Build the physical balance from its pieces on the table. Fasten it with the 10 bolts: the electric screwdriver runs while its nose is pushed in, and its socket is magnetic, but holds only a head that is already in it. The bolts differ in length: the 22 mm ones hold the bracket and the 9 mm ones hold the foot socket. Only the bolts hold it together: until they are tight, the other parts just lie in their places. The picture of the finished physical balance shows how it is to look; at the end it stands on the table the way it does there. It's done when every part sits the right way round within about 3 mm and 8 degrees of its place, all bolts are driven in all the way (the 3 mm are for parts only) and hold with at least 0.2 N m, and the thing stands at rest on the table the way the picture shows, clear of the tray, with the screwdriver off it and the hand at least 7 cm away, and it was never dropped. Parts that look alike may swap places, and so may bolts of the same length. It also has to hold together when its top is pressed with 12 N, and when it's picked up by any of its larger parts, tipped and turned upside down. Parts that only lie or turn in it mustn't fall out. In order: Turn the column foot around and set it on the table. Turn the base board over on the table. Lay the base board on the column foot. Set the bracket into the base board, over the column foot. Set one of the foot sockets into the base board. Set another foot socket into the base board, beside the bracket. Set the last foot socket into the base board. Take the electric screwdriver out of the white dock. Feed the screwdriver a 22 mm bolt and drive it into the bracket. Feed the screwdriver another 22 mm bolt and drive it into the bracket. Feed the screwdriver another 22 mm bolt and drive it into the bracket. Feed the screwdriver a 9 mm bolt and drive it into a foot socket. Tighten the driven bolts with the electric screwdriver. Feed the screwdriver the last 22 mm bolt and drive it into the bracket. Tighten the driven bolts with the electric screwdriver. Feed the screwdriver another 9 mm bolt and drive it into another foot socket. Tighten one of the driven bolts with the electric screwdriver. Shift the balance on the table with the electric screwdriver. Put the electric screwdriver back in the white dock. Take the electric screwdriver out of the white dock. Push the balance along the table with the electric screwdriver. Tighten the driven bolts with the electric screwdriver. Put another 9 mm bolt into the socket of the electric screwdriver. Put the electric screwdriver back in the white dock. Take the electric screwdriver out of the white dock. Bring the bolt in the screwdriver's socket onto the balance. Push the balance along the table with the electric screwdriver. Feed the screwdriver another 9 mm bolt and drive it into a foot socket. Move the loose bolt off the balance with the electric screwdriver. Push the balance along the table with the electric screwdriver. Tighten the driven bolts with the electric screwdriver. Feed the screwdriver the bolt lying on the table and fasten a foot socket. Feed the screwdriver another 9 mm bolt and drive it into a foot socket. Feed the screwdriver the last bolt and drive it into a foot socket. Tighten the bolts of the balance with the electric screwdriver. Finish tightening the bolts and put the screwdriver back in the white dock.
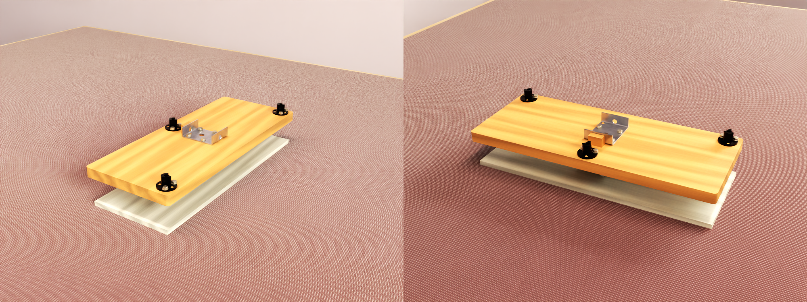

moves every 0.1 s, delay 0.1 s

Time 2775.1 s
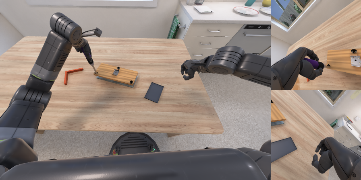C557 R572594337499600500494500600001t517535606i518559607m506543574r490540566l479539560e637539264 L435584365492600497532499405030t521476623i523433625m506430625r490456556l478458551e403576291 E497553

Lr500500499
hold
hold
Lr500501499
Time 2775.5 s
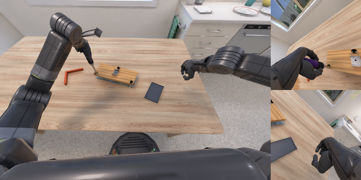C557 R573594337499600500494500600001t517535606i518559607m506543574r490540566l479539560e637539264 L435584365492600497532499405030t521476624i523433625m506430625r489456556l478458551e403576291 E497553

L500500499
L497499501498500498500t500499500
L493497505495500496500
L492496506495500495500r499500500
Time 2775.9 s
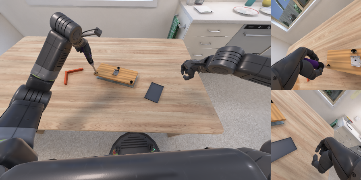C557 R573594337499600500494500600001t517535606i518559607m506543574r490540566l479539560e637539264 L435584365493600496532498405030t521476624i523433625m506430625r489456556l478458551e404576291 E497553

L494497504497500497500
Lt500499499
hold
L500499498r501500500
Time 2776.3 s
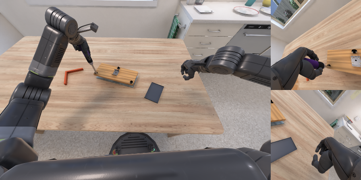C558 R566599336500600499495501600001t517535606i518559607m506543574r490540566l479539560e630544263 L427588367497599491531492405029t521475623i523433625m506430625r488456556l478458551e397579292 E497553

hold
L499501499
hold
Lt499500500
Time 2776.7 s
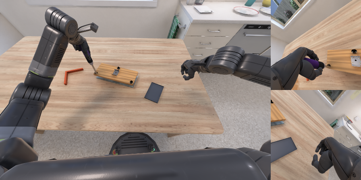C557 R573594337499600500494500600001t517535606i518559607m506543574r490540566l479539560e637539264 L433583367497600491531492405028t522475623i523433625m506430625r489456556l478458551e404574292 E497553

hold
hold
Lr499499499
hold
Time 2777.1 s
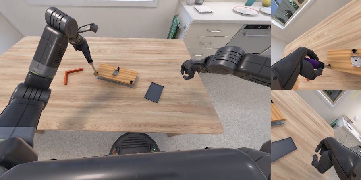C557 R573594337499600500494500600001t517535606i518559607m506543574r490540566l479539560e637539264 L433583367497600491532492405029t521475623i523433625m506430625r489456556l478458551e404574292 E497553

Lt500500501
hold
L500501499t494503501i501499500r501504508l501502506
Lt493501501i501497500r501503507
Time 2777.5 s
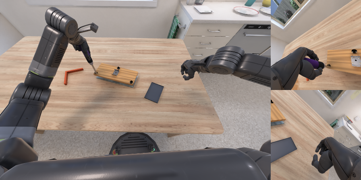C557 R573594337500600499494500600001t517535606i518559607m506543574r490540566l479539560e637539264 L433583367497600491532492405029t521475623i523433625m506430625r489456556l478458551e404575292 E497553

L500501498t494502501i500501500m500501500r501503509l501502507
Lt498501500i500504500m500505500
L499500498t500501500
L499499498i500504500m500505500l500500501
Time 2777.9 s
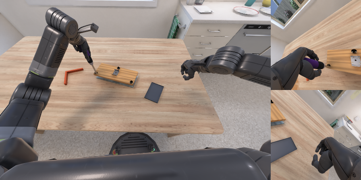C557 R573594337500600500494500600001t517535606i518559607m506543574r490540566l479539560e637539264 L433583367497600491532492405030t514478624i524433625m507432625r490460566l479461559e404575292 E497553

L499500498t501491499i499502499m500502499r500500499
Lt502482496i499507498m499506497r500500497l500499498
Lt502475492i498511496m499511495l501500497
Lt501478493i498512496m499512495r500500497l501499497
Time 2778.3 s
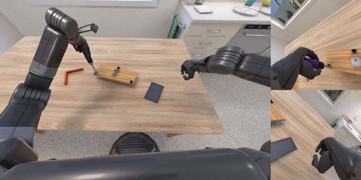C558 R566599337500600499495500600001t517535606i518559607m506543574r490540566l479539560e630544263 L427588366497600491531493405025t515474624i524434625m506433625r490460565l478461559e397580292 E497553

Lt501478493i498513496m500513495r500500497l501499498
L499501499l500500498
Lr500500497l500500498
Ll500500498
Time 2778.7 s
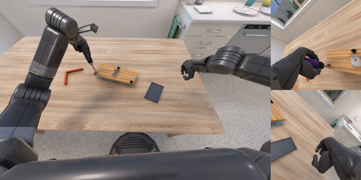C557 R573594337499600499494500600001t517535606i518559607m506543574r490540566l479539560e637539264 L433584367497600491531493405023t515473624i523435625m506434625r490460562l479460556e404575292 E497553

Lr500500497l500499498
Ll500499498
Lr500499497l500499498
Lt500478493l500499498
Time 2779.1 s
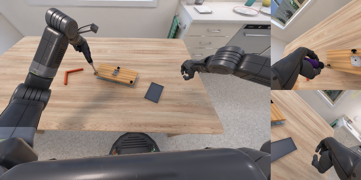C557 R573594337499600500494500600001t517535606i518559607m506543574r490540566l479539560e637539264 L433584367497600491532493405023t515473624i524435625m506434625r490460559l479459553e404575292 E497553

Lr500499498
Lr500499498
hold
Lr500499498
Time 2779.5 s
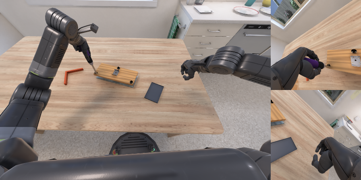C557 R572594337499600499494500600001t517535606i518559607m506543574r490540566l479539560e637539264 L433584367497600491532493405023t515473624i524435625m506434625r490459558l478458551e404575292 E497553

Le518517503
Lr500499499
Lr500499499
L500500496501500501500
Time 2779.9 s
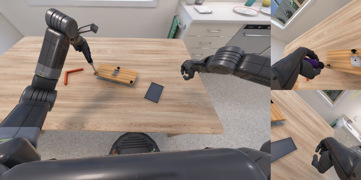C557 R573594337500600500494500600001t517535606i518559607m506543574r490540566l479539560e637539264 L433584367497600491531492405023t515473624i524435625m506434625r490458557l478458551e408579293 E497553

L501500493503500501500r500499499
L501500489506500501500
L502500486509500502500
L503501484510500502500
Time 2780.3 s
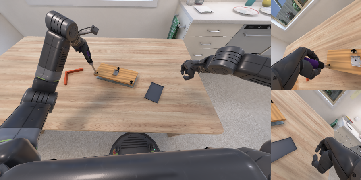C557 R572595337499600499494500600001t517535606i518559607m506543574r490540566l479539560e637539264 L434584364496600498532499405023t515473624i524435625m506434625r489458557l478458551e406583289 E497553

L503501483510500502500
L502502483510500502500
L502503483510500502500
L503503483510500502500t500478493
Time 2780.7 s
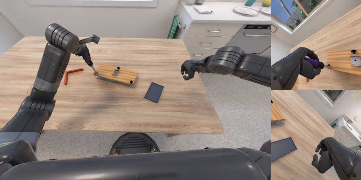C557 R573595337499600499494500600001t517535606i518559607m506543574r490540566l479539560e637539264 L435584359493599511532512406023t515473624i524435625m506434625r489458557l478458551e403587284 E497553

L503503484510500502500
L502503485510500502500
L502503486509500502500
L501499489507500502500
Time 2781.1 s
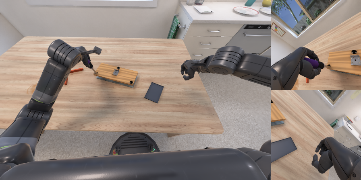C557 R573595337499600499494501600001t517535606i518559607m506543574r490540566l479539560e637539264 L436586354490596525531527409023t515473624i524435625m507434625r489458557l478458551e400592277 E497553

L501495493
L500489496
L500484497
L500483497
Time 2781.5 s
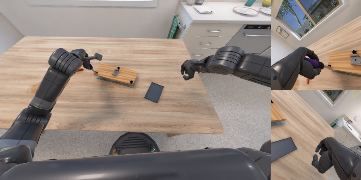C557 R573594337500600500494500600001t517535606i518559607m506543574r490540566l479539560e637539265 L437585351488594531530533411023t514473624i524436625m506434625r489457557l478458551e399593274 E497553

L500484498
L499488498
hold
hold
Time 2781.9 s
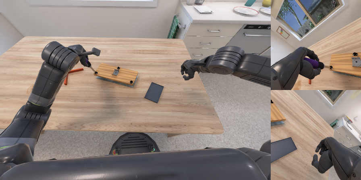C557 R573594337500600500494500600001t517535606i518559607m506543574r490540566l479539560e637539264 L437579350488594531531533411023t514473624i524436625m506434625r489457557l478458551e399590277 E497553

hold
Li499511497
hold
hold
L500498499
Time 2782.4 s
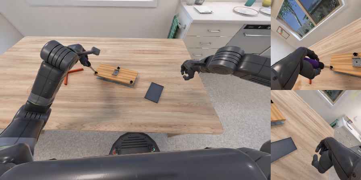C557 R573594337500600500494500600001t517535606i518559607m506543574r490540566l479539560e637539264 L437579350488594531531533411023t514473624i524436625m506434625r489457557l478458551e399590277 E497553

L504498499500501500500
L509497499499503500500
L519496497497505501500
L527495495495506501500
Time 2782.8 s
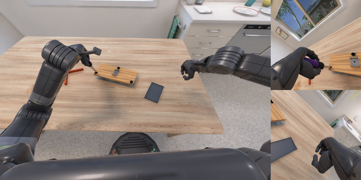C557 R573594337500600500494500600001t517535606i518559607m506543574r490540566l479539560e637539264 L439579350489595530528532409023t514473624i524436625m507434625r489457557l478458551e400590278 E497553

L536494494494508501500
L540495494493510501500e523492524
L542497494492510502500
L542497494493510502500
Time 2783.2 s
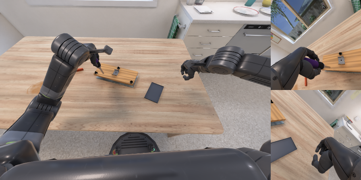C557 R573595337500600499494501600001t517535606i518559607m506543574r490540566l479539560e637539264 L456578348490597521515523404023t514473624i524436625m507434625r489457557l478458551e410588289 E497553

L543497494493510501500e528491521
L543496494493510501500e522483522
L544496494492510501500e518476522
L543496494492510501500e519476521
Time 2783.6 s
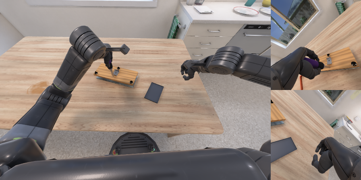C557 R572595337500600499494501600001t517535606i518559607m506543574r490540566l479539560e636539264 L471577346490599514503514401023t514473624i524436625m506434625r489457557l478458551e418584295 E497553

L543496495493510501500e522477519
L542497495493510501500t501478493e521476518
L541497496493510501500e518473516
L538499496494509501500e516472514
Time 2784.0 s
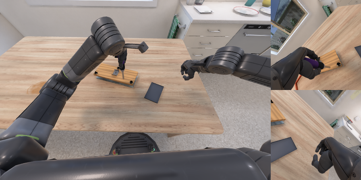C558 R566600337500600499495501600001t517535606i518559607m506543574r490540566l479539560e629544263 L484582344489599503487502401023t514473624i524436625m506434625r489457556l478458551e421577305 E497553

L531502497495507500500e512476510
L522504497496505500500e507483507
L511503498e502488504
L504503499
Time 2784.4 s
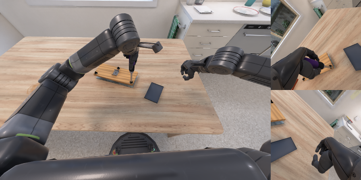C557 R572595337499600499494501600001t517535606i518559607m506543574r490540566l479539560e636540264 L501579343488599498480496402023t514473624i524436625m506434625r489457556l478458551e431564308 E497553

Le497496500
hold
hold
Li497511496
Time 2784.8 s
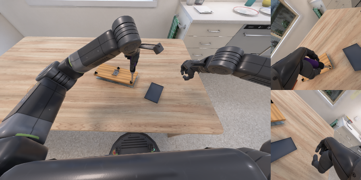C557 R572595337499600500494500600001t517535606i518559607m506543574r490540566l479539560e636539264 L501580343488599499480496402023t514473624i524436625m506434625r489457556l478458551e430563308 E497553

hold
hold
Lt502478493m499512496
hold
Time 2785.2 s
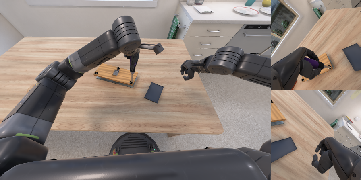C557 R572595337499600499494500600001t517535606i518559607m506543574r490540566l479539560e636539264 L501580343488599499480496402023t514473624i523436625m506434625r489457556l478458551e430563308 E497553

hold
hold
hold
Lt501478493
hold
hold
hold
hold
hold
hold
Lm500512495
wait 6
L499499499
L500501499e499496501
L501503499e497494501
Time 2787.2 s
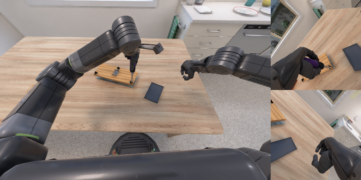C557 R572595337499600499494500600001t517535606i518559607m506543574r490540566l479539560e636539264 L501580343488599499480496402023t514473624i523436625m506434625r489457556l478458551e430563308 E497553

L500504499e496493501
L499503499
L499504500t500478493
L499503500
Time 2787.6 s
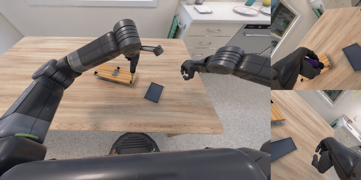C558 R566599336499600499495501600001t517535606i518559607m506543574r490540566l479539560e629544263 L495587343488599499479496402023t514473624i523436625m506434625r489457556l478458551e422566308 E497553

L499502500
hold
L499499499
hold
hold
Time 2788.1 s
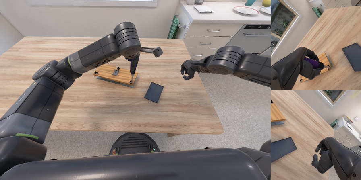C558 R566599337499600500495500600001t517535606i518559607m506543574r490540566l479539560e629544263 L495588343488599499479496402023t514473624i523436625m506434625r489457556l478458551e422567308 E497553

hold
Lt501477492
L499502499t502471489i498515495m500515493
L499508499t502470489
L499511499
L499511499
L499509499
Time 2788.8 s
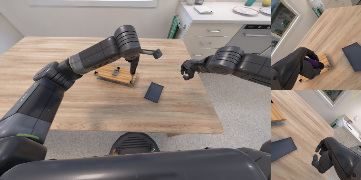C557 R572594337499600500494500600001t517535606i518559607m506543574r490540566l479539560e636539265 L502585344488599499480497402022t515473624i523437625m506435624r490457556l478458551e428563308 E497553

Lt497470488
Lt488474490
Lt483479492i499514495m500515494
L496507498t481483493
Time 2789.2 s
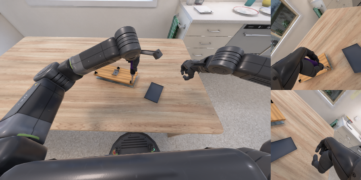C557 R572595338499600500494500600001t517535606i518559607m506543574r490540566l479539560e636539265 L502585344490599500481498402010t528464621i523439624m506436624r489458556l478458551e428564308 E497553

Lt481481492i498512495
L496508498t480481491i498511496
L496509499t480480491
L496509499
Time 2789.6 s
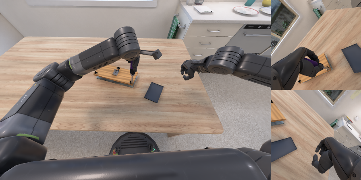C557 R572594337499600500494500600001t517535606i518559607m506543574r490540566l479539560e636539265 L502585344490600500480498402011t527465622i524441624m507436624r489458556l478458551e428564307 E497553

L496510499i498510496
hold
Lt493478490m499513495
hold
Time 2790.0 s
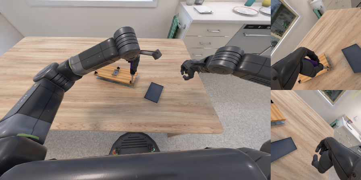C557 R572594338499600500494500600001t517535606i518559607m506543574r490540566l479539560e636539265 L502585344491600500480498402011t527465622i524441624m507436624r489458556l478458551e428564308 E497553

hold
hold
hold
hold
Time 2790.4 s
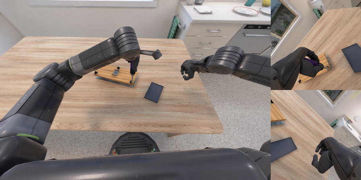C557 R572594338499600500494500600001t517535606i518559607m506543574r490540566l479539560e636539265 L502585344490599500480498402010t528464621i524440624m507436624r489458556l478458551e428564308 E497553

hold
Le507518497
L497509499t491481492i498509496m499512495
L497505498t491482493i498508497m499511496e502504499
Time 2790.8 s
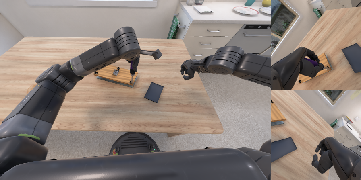C557 R572594338499600500494500600001t517535606i518559607m506543574r490540566l479539560e636539265 L502585344490599500480498402010t528464621i524440624m507436624r489458556l478458551e429566307 E497553

L496502498t491484494m499510496
L496499498t490485494e497489502
L497498498i499508497
L497499499t490486495
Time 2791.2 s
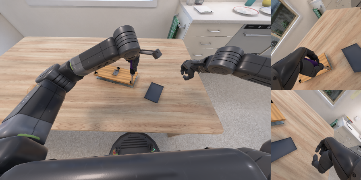C557 R572595337499600499494501600001t517535606i518559607m506543574r490540566l479539560e636539265 L502584344490599500480498402011t528464621i523439624m506436624r489458556l478458551e429566307 E497553

Lm500510496
hold
Li498507497
hold
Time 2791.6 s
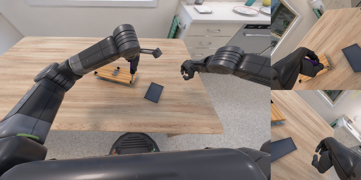C557 R572594337499600500494500600001t517535606i518559607m506543574r490540566l479539560e636539265 L502584344490599499480497402011t528464622i524440624m506436624r489458556l478458551e428564307 E497553

Lt495493498i499504499m500505498
Lt500501500i501500500m500501500
Li501500500m500499500
L498502498t499502500i500499500m500499500
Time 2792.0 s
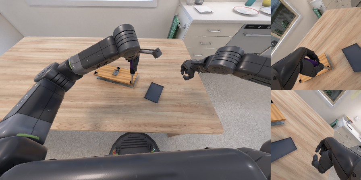C557 R572594337499600500494500600001t517535606i518559607m506543574r490540566l479539560e636539265 L502584344490599499480497402013t530465622i524438624m506435625r489458556l478458551e428564307 E497553

Lt498502500i500498500m500498500
Lt498503500i500498500m500498500
Lt493508502i500494500m500495500r500501502l501502502
Lt491510503i499493501r500502507l501503503
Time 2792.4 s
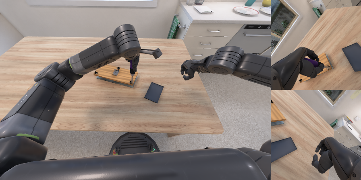C557 R572594337499600500494500600001t517535606i518559607m506543574r490540566l479539560e636539265 L502584344489599499480497402019t529468622i524436624m506432625r489458556l478458551e429564307 E497553

Lt489511503i499495501m500498501r501502508l500502505
Lt487508501
Lt487504500r501500506l500500502
Lt490501500r500500507l501500502
